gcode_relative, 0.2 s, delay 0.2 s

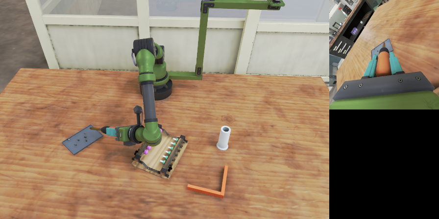R 396 -135 103, -47 -76 -44, -62 64 -45, 32. Camera 1109 109 884, -74 -4 -68, -6 100 0

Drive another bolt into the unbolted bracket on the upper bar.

G91 G1 X14.3 Y14.3 Z30.4 A7.4 B-12.3 C-6.0 S15.5
